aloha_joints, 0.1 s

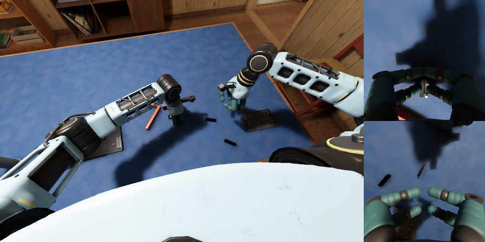R joints 33 73 -45 120 82 -82 35, 386 -267 865, -2 21 -98, 100 9 0, 10, tips 19 -13 109, 19 13 109, -19 13 109, -19 -13 109. L joints 53 5 -77 76 54 -82 67, 432 -68 761, 0 -12 -99, -100 -1 0, 0, tips 19 5 108, 19 -6 108, -19 -12 109, -19 12 109. Torso joints 681. Base. Camera 114 -16 1360, 43 -10 -90, -22 -97 0
[0.919, 0.080, -1.352, 1.319, 0.950, -1.429, 1.177, 0.00, 0.019, 0.005, 0.108, 0.019, -0.006, 0.108, -0.019, -0.012, 0.109, -0.019, 0.012, 0.109, 0.583, 1.269, -0.780, 2.099, 1.436, -1.425, 0.614, 0.09, 0.019, -0.013, 0.109, 0.019, 0.013, 0.109, -0.019, 0.013, 0.109, -0.019, -0.013, 0.109, 0.681, 0.000, 0.000, 0.000]

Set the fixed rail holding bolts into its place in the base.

[0.925, 0.087, -1.345, 1.339, 0.956, -1.443, 1.182, 0.00, 0.019, -0.001, 0.104, 0.019, 0.003, 0.101, -0.019, 0.001, 0.100, -0.019, -0.001, 0.100, 0.583, 1.270, -0.780, 2.101, 1.436, -1.425, 0.615, 0.09, 0.019, -0.013, 0.109, 0.019, 0.013, 0.109, -0.019, 0.014, 0.109, -0.019, -0.013, 0.110, 0.681, 0.000, 0.000, 0.000]
